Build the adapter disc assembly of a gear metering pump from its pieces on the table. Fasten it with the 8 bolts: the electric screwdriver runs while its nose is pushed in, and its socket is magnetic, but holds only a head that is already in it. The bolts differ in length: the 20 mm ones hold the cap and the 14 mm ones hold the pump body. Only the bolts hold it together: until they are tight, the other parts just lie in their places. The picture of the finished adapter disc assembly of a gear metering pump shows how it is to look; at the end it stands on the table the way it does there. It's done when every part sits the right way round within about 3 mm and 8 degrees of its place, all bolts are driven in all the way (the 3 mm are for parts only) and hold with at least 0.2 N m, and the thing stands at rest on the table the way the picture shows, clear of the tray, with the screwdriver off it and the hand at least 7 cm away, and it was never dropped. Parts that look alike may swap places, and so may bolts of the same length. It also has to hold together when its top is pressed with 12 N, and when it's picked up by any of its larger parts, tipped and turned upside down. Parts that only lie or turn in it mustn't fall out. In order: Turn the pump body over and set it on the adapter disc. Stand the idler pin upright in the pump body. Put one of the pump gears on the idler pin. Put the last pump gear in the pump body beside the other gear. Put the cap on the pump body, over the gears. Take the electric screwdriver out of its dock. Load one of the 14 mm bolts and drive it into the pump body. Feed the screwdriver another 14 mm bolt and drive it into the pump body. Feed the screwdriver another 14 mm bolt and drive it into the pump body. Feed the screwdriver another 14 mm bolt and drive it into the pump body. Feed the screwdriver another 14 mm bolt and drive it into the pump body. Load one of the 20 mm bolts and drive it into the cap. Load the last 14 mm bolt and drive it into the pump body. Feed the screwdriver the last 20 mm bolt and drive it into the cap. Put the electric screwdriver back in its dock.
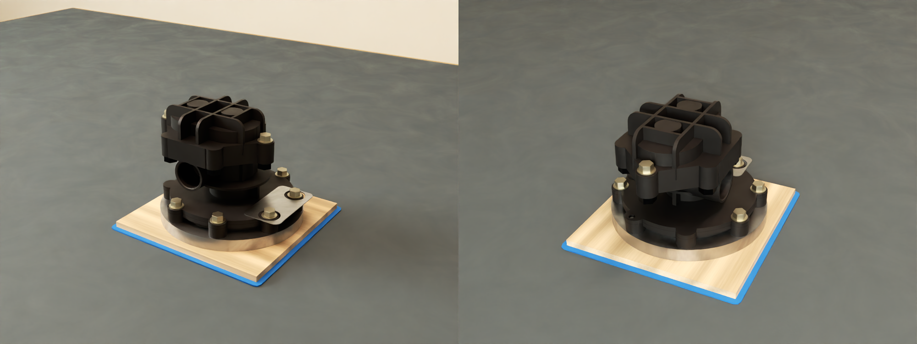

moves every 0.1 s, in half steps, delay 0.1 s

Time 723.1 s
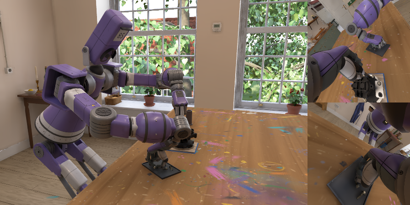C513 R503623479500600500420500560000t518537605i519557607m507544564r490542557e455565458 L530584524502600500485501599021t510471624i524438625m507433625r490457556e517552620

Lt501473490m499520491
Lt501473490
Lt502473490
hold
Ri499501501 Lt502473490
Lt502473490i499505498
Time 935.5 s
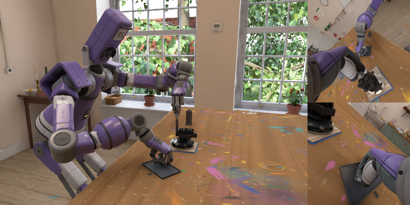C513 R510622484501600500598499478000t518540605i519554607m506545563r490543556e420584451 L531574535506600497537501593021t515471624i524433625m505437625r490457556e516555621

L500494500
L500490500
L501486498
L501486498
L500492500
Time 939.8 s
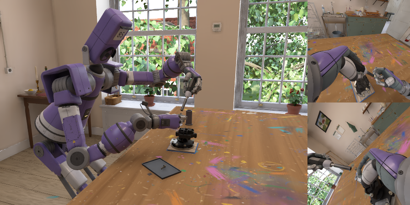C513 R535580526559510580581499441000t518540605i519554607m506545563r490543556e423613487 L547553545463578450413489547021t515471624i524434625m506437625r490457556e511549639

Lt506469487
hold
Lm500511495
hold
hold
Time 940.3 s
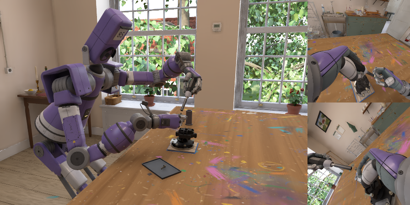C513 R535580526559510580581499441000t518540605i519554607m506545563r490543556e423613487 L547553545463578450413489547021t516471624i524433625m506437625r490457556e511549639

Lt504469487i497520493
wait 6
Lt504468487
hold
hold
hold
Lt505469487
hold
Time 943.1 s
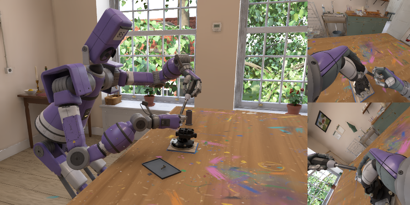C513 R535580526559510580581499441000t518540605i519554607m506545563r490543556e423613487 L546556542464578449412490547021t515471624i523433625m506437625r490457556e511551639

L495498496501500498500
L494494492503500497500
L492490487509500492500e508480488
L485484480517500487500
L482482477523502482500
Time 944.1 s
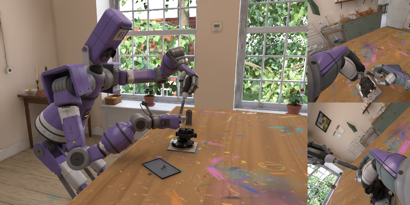C513 R535580526559510580581499441000t517539605i519554607m506545563r490543556e423613487 L542552536479592468419501558021t516471624i523433625m505437625r490457556e515543630

L501500498492534485500t504468486
L499498496492534485500
L499498497492534485500
L499498497490536484500
L499500497490536484500t504467486
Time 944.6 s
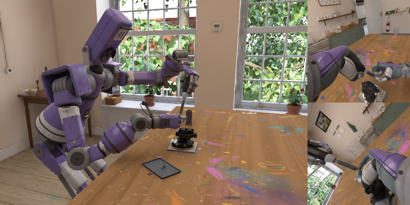C513 R535580526559510580581499441000t517539605i519554607m506545563r490543556e423613487 L542551536481593468443516580021t516471624i523433625m505438625r490457556e514547632

L499500496492534485500
L499500496494534485500t503467486e503506490
L499500497494534487500
L499500497492536487500t504468486
L499500497492536487500
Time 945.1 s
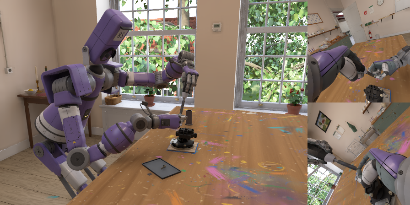C513 R535580526559510580581499441000t517539605i519554607m506545563r490543556e423614487 L542551535483593467475528593021t515471624i523433625m505437625r490457556e515551630

L499500497494534485500t504468487
L497500495494536485500
L499500497494536487500
L499500497494534487500
L497496497495524490500t504469487
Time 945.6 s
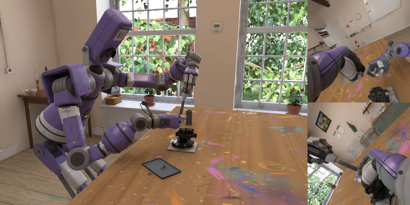C513 R535580526559510580581499441000t518539606i519554607m506545563r490543556e423614487 L541551534483593467511535593021t514471624i523433625m505437625r490457556e516553623

L496496494504500495500m501510496
L496496492512478502500
L494496494515466505500
L494496494513464504500i498519493e497478522
L495496496511464504500t505470488
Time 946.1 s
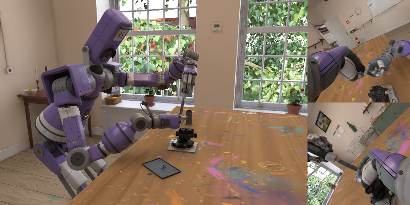C513 R535580526559510580581499441000t518539605i519554607m506545563r490543556e423614487 L540551533488595473501528596021t514471624i523434625m506437625r490457556e517551622

L497496497510470503500
L498496499
L500494500
L500494500500500500500
R500500500 L500494500
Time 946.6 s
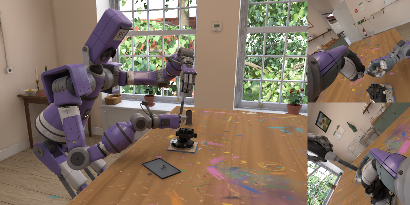C513 R535580526559510580581499441000t518539605i519554607m506545563r490543556e423613487 L540550533490597476485522596021t514471624i523434625m507437625r490457556e516547625

hold
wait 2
Lt505470488
hold
hold
Lt505470488
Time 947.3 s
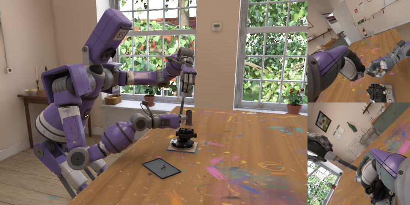C513 R535580526559510580581499441000t519539606i519554607m506545563r490543556e423613487 L540550533490597476485522596021t515471624i523434625m507437625r490457556e516547625

hold
hold
hold
Lt505470488
hold
hold
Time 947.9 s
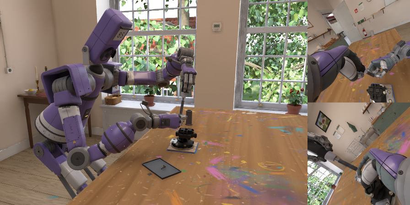C513 R535580526559510580581499441000t519539606i519554607m506545563r490543556e423613487 L540550533490597476485522596021t515471624i523434625m507437625r490457556e516547625

hold
hold
hold
hold
Lt505470488
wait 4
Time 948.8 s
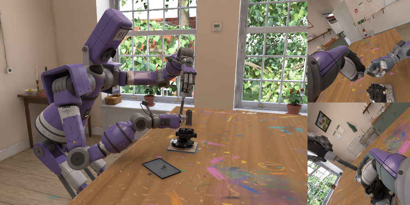C513 R535580526559510580581499441000t519539606i519554607m506545563r490543556e423613487 L540550533490597476485522596021t515471624i523434625m507437625r490457556e516547625

hold
hold
hold
Ri501494496
hold
hold
hold
hold
hold
hold
hold
hold
Rt499505498
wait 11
Rt500503499i501496497
Rt500501500i500498499
Rt500499500i500501500
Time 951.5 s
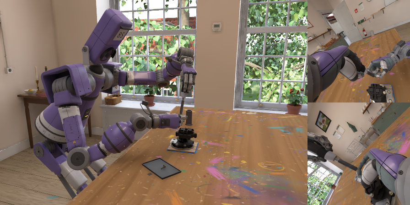C513 R535580526559510580581499441000t518539606i519554607m506545563r490543556e423613487 L540550533490597476485522596021t515471624i523434625m507437625r490457556e516547625

Rt500499500
Rt500498500i500502500
Rt500498500i500502500
hold
Ri500502500m500499504r500499503
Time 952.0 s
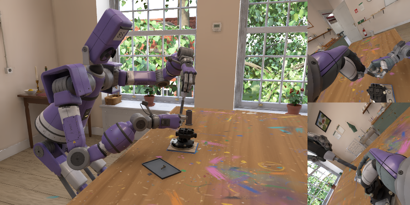C513 R535580526559510580581499441000t518537606i519556607m506545563r490543556e423613487 L540549533490597476485522596021t516471624i523433625m507437625r490457556e516547625

R498502499m500498507r500498506 L499498504
R492512491t499499500m500498507r500498508 L499490515498496499500
R487524481497500501500m500500506r500498506 L498482531497490497500
R482528471491500510500m500500505r500499504 L492486556494482494500
R480526466484500518500m500500502r500500502 L487496578490474492500
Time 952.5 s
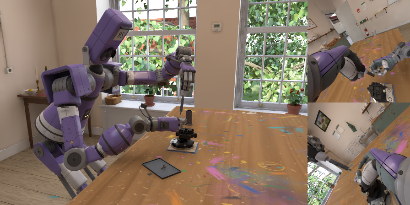C513 R533584524558512580581500441000t518536606i519558608m506543571r490540564e420613486 L540547537493596474480524595021t516471624i523433625m507437625r490457556e515547628

R479524462478502522500m500500502 L488506589489470490500
R480520460475502524500r500500501e494470448 L486516582488472492500
R480520460475502525500 L488548555491482495500m499510496
R479520462475502525500 L497582528497492497500
R481520462475502525500 L501598517498496499500e461518542
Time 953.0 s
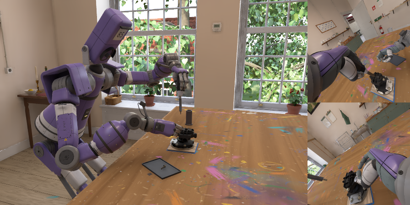C513 R527591513554540574579504439000t517536606i519558608m506543574r490540566e417607473 L537555556507593465462535586021t516471624i523433625m506437625r490457556e501551654

R478520463475502525500 L501596515498496499500
R478518463475502524500 L499586516498496499500
R481516462475504524500 L496578513
R480518464475504525500 L497560503500498500500
R480520464473504525500 L501544496t504470488
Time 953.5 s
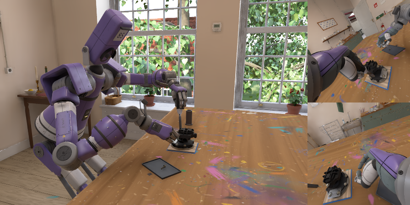C513 R521597502544567560576508435000t517536606i519558608m506543574r490540566e419600464 L537579559509593464460537584021t516471624i523433625m506438625r490457556e492555663

R483520463474504523500e511470480 L502520494
R483520463474504523500
R481522462473504525500
R480522464474506523500
R482520465474506523500
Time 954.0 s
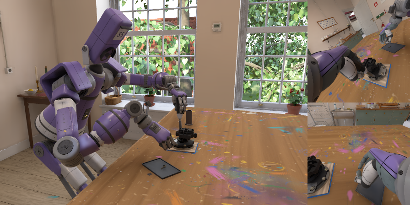C513 R515604491528588539571508430000t517536606i519558608m506543574r490540566e422593459 L537583559509593464459537584021t516471624i523433625m506438625r490457556e492557663

R482522465474506523500
R481520462472506520500 Lt503470488
R481520462472506520500
R483522463474506521500
R483522467477504520500
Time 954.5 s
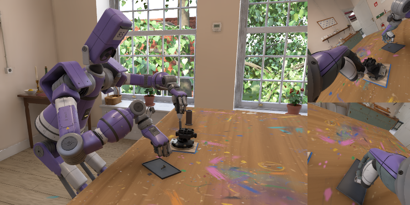C513 R509610480511598514566503425000t517536606i519558608m506543574r490540566e426590457 L537583559509593464459536584021t515471624i523434625m506437625r490457556e492557663

R487518475480504517500
R489512482484504511500
hold
hold
hold
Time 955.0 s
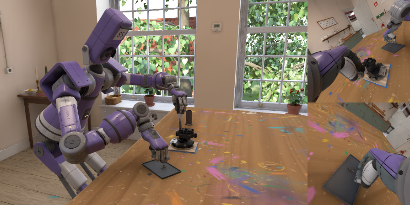C513 R506614475501600500563500423000t517536606i519558608m506543574r490540566e428588456 L537583559509593464459536584021t515471624i523434625m506437625r490457556e492557663

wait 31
Lt505470488
hold
hold
Lt504470488
hold
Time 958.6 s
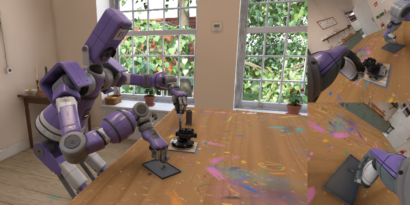C513 R506614475501600500563500423000t517536606i519558608m506543574r490540566e428588456 L537583559509593464459536584021t515471624i523433625m506437625r490457556e492557663

hold
hold
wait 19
Lt503470488
hold
hold
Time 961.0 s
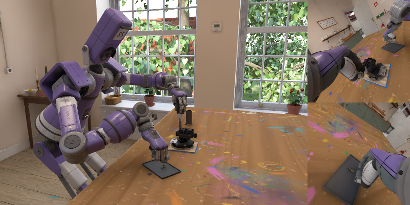C513 R506614475501600500563500423000t517536606i519558608m506543574r490540566e428588456 L537583559509593464459536584021t515471624i523434625m506437625r490457556e492557663

hold
R500502500500498500500 L498500499
R506510502500492500500 L496504499t505471488
R511520504499484502500 L496508499498498499500
R515524505500482500500e496496494 L499508497
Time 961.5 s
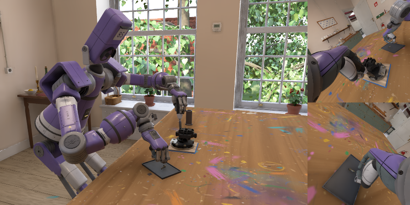C513 R507615475501600500565500424000t517536606i519558608m506543574r490540566e428588456 L537584558509593464459537584021t514471624i523434625m506437625r490457556e492557663

R513524504500482500500 L499506497t504470488
R508520502500488500500 L499504497
R502516501 L500504500
R500516500
R500514500 L501504503
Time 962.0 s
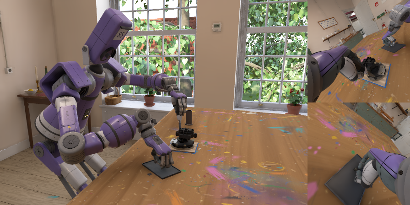C513 R509620476500600500574500433000t517536606i519558608m506543574r490540566e427588456 L537586558510592463459538583021t515471624i523434625m506437625r490457556e491557663

R502510501 L501504503
R505504504 L499502504
L499502504502500501500
R503500503i499500501 L498500499506500500500
L500496481518502502500
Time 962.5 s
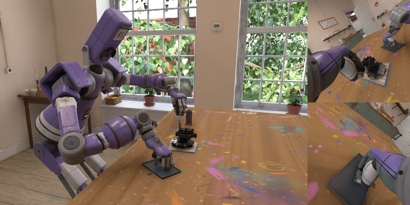C513 R510622476500600500574500433000t517536606i519558607m506543574r490540566e427589456 L537586559510593463459537583021t515471624i523434625m506437625r490457556e491557663

Ri499501501 L502492463528502503500t505469488
L507490454535500503500
L507494452535500503500i498519493
L504496455531500502500
L502494463525500500500
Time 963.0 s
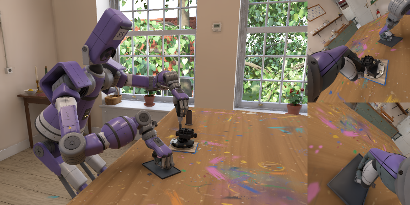C513 R510622477500600500574500433000t517536606i518558608m506543574r490540566e427589457 L537585551507599487459515590021t515471624i523434625m506437625r490457556e504560648

L502496475517502499500
L502498488508502501500t505470488
Ri500501500 L499496496502500501500
hold
hold
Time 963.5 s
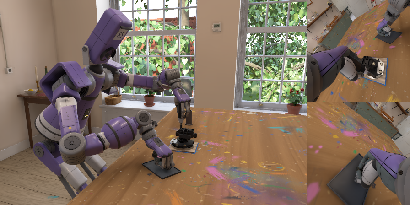C513 R510622477500600500574500433000t517536606i518558608m506543574r490540566e427589457 L538585546506600501459502591021t514471624i524434625m506437625r490457556e510558637

L500500500498500499500
hold
hold
hold
Lt506470488
hold
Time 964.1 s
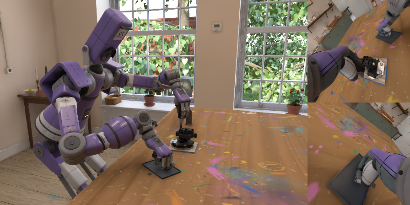C513 R510622477500600500574500433000t517536606i518558608m506543574r490540566e427589457 L538585546507600501459502591021t514471624i524434625m506437625r490457556e510559637

hold
Ri499500501
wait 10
Ri499500500
hold
hold
hold
L501502498
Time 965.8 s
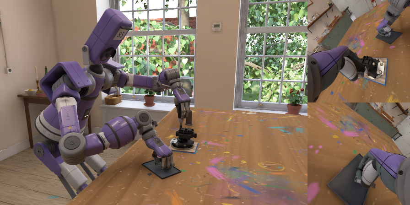C513 R510622476500600500574500433000t517536606i518558608m506543574r490540566e427589457 L538585546507600501459502591021t515471624i524434625m506438625r490457556e510559637

L501510498
L500514500
L500518500t506469488
L500516500
Ri500500499 Lt506469487i497520493
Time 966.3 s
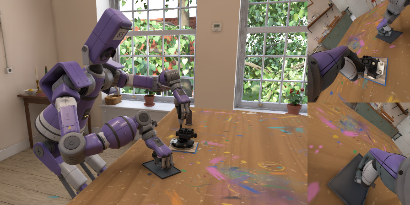C513 R510622477500600500574500433000t517536606i518558608m506543574r490540566e427589457 L538586546507600500459503591021t515471624i524434625m506438625r490457556e510559638

hold
hold
Lt506467486e497516497
Ri500500501 Li497520492
R502502501 Lm500510495
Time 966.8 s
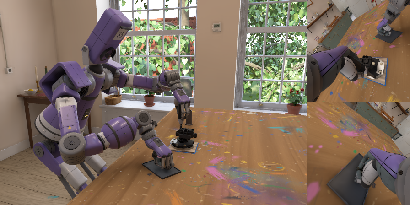C513 R510622477500600500574500433000t517536606i518558607m506543574r490540566e427589457 L538586546507600500459502591020t515471624i524434625m506438625r490457556e510560637

hold
R500504500 Li496521492m500510496
Rt500502500i500498500 Lt507466486
Ri500498499 Lt507466485m500511496
R500502500t501503498i501496498m500500498r500501498 Lt506465485
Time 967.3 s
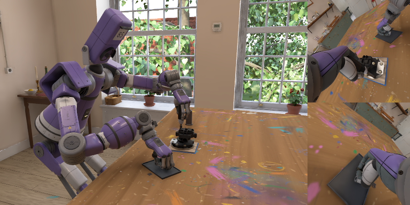C513 R510622477501600500574500433000t517537606i519557607m506543574r490540566e427589457 L538586546507600500459502591021t516471624i523434625m506438625r490457556e510561637

Rt501505497i501495497m500500497r500500497
R500502500m500500497 Lt505466485
Ri500497499m500500497r500500497
R503502499t500503499m500500497r500500497 Lt505466486m499510496
R503504499m500500497
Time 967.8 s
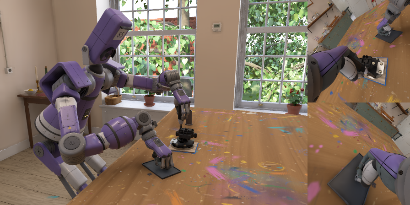C513 R510623477500600500574500433000t518539604i519555606m507543570r490540562e427590457 L538587546507600500459502591021t516471624i523434625m506438625r490457556e510561637

Ri500496499m500500497r500500497 Lt505467486i498521492
R500502500m500500497 Lm500509496
Rm500500497r500501497 L500510500
Rt501504499i501496498m500500497 Lt505468487
Rm500501498r500501498 Li496520493
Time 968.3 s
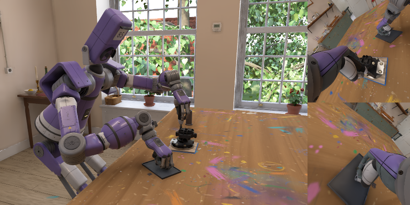C513 R510623477500600500574500433000t518539604i519554607m507543565r490541558e427590457 L538587546507600500459503591020t516471624i524434625m506438625r490457556e510561637

Rm500501498r500501499
Rt500504499m500501499r500501499 Lt498468487m500505498
Rm500501499r500501499 L496510494t490468487i500522492m501501499
Rr500501499 Lt484469488m501497501
L496508494t483470488
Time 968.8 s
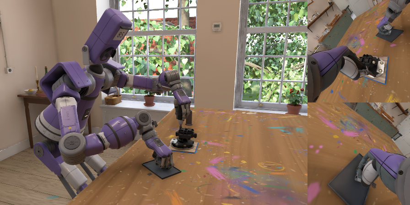C513 R510623477500600500574500433000t518540605i519554607m507545563r490543556e427590457 L538587546507600501458502591020t524472624i523432625m505441624r490457556e510561637

Lt497470488i497520493m501507497
Re488574568 Lt505471489m500511496
Ri501495498 Lt508472490i497517494m500511496
L501510503t508472490m500510496
Li497516494
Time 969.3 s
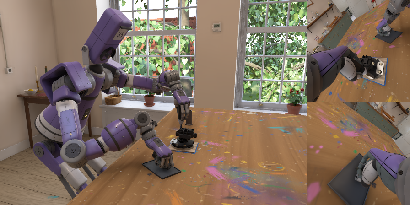C513 R510622477500600501574500433000t518540605i520554607m507545563r490543555e426599465 L538587546507600500459503591021t511471624i524435625m506436625r490457556e509561637

Ri500495497 Lt507472490m500509497
Lt508471489i497517494
L502510501t508469488m500510497
Rt501504499 Lt508468487i497518493m500511496
Lt508468487i496519493
Lm499511496
